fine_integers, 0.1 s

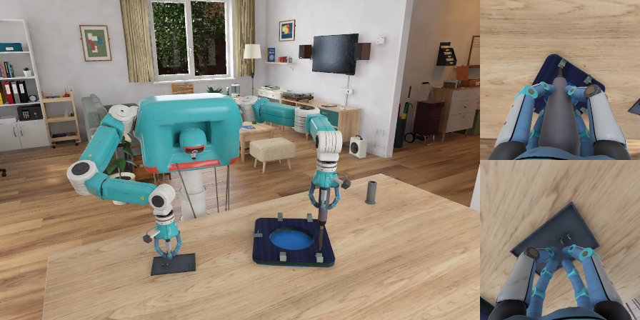R 448 -160 45, 0 2 -100, -100 3 0, 14, tips 0 -14 123, 13 0 123, 0 14 123, -13 0 123. L 607 331 220, -1 0 -100, 82 -57 -1, 22, tips 0 17 122, 18 0 122, 0 -18 122, -17 0 122. Base. Camera 1446 -210 703, -91 28 -32, 30 95 -2
44842,-16001,4529,-21833,22401,200,1399,0,-1373,12326,1331,0,12317,0,1365,12326,-1326,0,12323,60724,33141,22043,-27831,-14528,213,2171,0,1736,12209,1786,0,12229,0,-1775,12236,-1722,0,12236,0,0,0

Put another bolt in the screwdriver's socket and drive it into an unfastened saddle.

44716,-16415,4482,-23068,21313,-29,1414,0,-1383,12327,1382,0,12262,0,1312,12267,-1379,0,12264,60696,33123,22175,-27828,-14528,209,731,0,-1259,9915,-2414,-400,8229,0,2521,7838,2478,-400,8235,0,1,-1
